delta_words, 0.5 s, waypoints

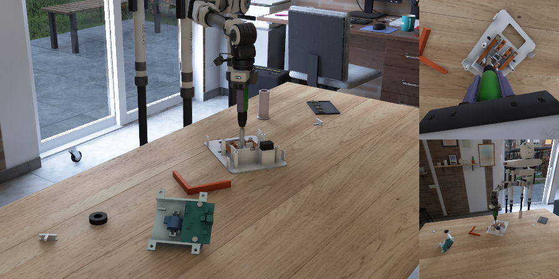R 101 603 1771, 0 100 0, 30 0 95, 35. Base. Camera 779, 0 37 93, 100 0 0

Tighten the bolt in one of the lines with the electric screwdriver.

R left 7 up 64 away 7 close 10 B500500500
